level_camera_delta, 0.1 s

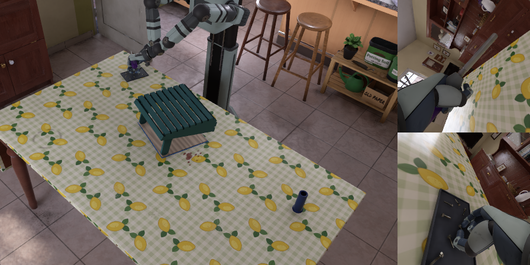R -300 1449 2038, 0 100 0, -100 0 4, 2, tips 14 29 91, 15 50 92, 5 37 62, -8 34 55. L -289 1265 1825, -36 92 -12, 93 36 0, 0, tips 30 -51 87, 16 -29 60, 5 -28 59, -8 -25 56. Base. Camera 1449, 5 69 73, 100 -7 0

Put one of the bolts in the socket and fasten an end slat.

R500502500500500500498t500502499i500498499m500500500r500500500 L500499500500500500500t499498499i501491488m500491488r499490488 B500500500
